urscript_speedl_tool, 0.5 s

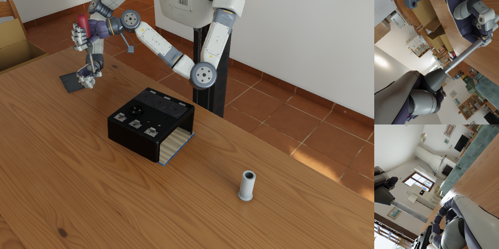R -357 691 1050, 68 -17 -71, -72 0 -69, 0, tips 19 39 106, 20 51 107, 7 45 62, -10 43 56, -22 42 51. L -398 530 1012, -62 8 -78, 76 -17 -63, 0, tips 36 -65 102, 19 -35 73, 5 -33 72, -9 -28 69, -21 -28 67. Base. Camera 1611, 0 66 75, 100 0 0

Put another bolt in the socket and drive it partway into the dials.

speedl(in_tool([0.000, 0.000, 0.000, 0.00, 0.00, 0.00]), a=5) # right
rq_move(255) # right
set_thumb([0.000, 0.000, 0.000]) # right
set_index([0.000, 0.000, 0.000]) # right
set_middle([0.000, 0.000, 0.000]) # right
set_ring([0.000, 0.000, 0.000]) # right
set_little([0.000, 0.000, 0.000]) # right
speedl(in_tool([0.011, -0.003, 0.002, 0.00, 0.00, 0.00]), a=5) # left
rq_move(255) # left
set_thumb([0.000, 0.000, 0.000]) # left
set_index([0.000, 0.000, 0.000]) # left
set_middle([0.000, 0.000, 0.000]) # left
set_ring([0.000, 0.000, 0.000]) # left
set_little([0.000, 0.000, 0.000]) # left
set_base([0.000, 0.000, 0.000])
